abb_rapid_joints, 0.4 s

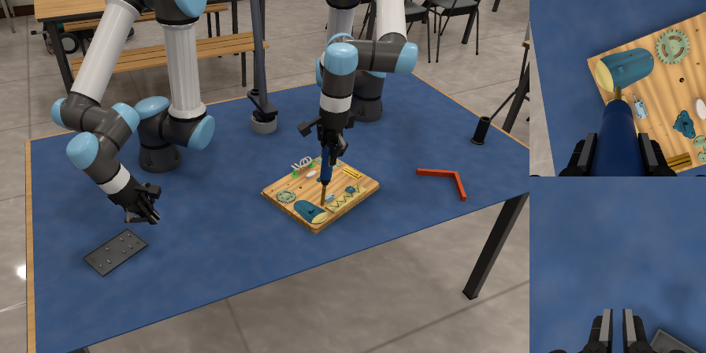R joints -48 -1 131 111 72 77, 426 -516 91, 3 42 -91, 80 -55 -23, 8. L joints 32 22 81 103 90 120, 529 -38 233, 0 0 -100, -100 3 0, 32. Camera 1337 -579 925, -71 31 -63, 40 92 1
T_ROB_R: MoveAbsJ [-47.8,-1.3,130.8,111.3,72.0,76.6], vmax, fine, tool0;
T_ROB_R: g_MoveTo 8.0;
T_ROB_L: MoveAbsJ [32.5,21.9,80.6,102.5,89.9,120.5], vmax, fine, tool0;
T_ROB_L: g_MoveTo 31.9;

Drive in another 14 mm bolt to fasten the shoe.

T_ROB_R: MoveAbsJ [-46.9,1.3,129.1,121.7,80.8,91.3], vmax, fine, tool0;
T_ROB_R: g_MoveTo 9.0;
T_ROB_L: MoveAbsJ [32.4,21.8,80.4,102.4,89.9,120.4], vmax, fine, tool0;
T_ROB_L: g_MoveTo 0.0;
